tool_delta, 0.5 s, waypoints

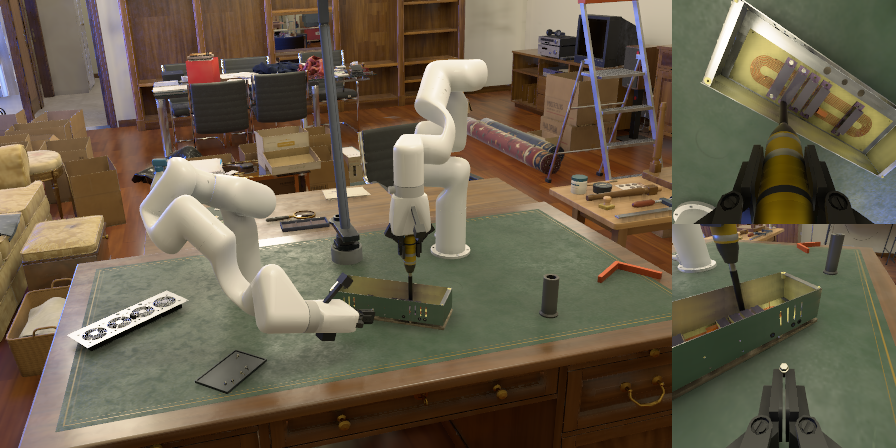R 31 785 1407, 82 31 48, 50 0 -86, 2. L 160 678 1572, 1 100 0, -99 0 -17, 32. Camera 856, -2 36 93, 100 5 0

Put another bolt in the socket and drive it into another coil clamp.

R500500500500500500499 L502500495501499494468
